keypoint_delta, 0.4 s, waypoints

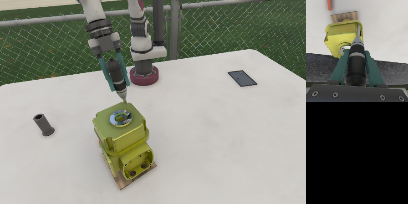R -110 289 418, 23 91 -34, 92 -9 38, 35. Camera 561, -2 65 76, 100 4 0

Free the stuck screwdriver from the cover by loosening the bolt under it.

R499498500509499505492501497
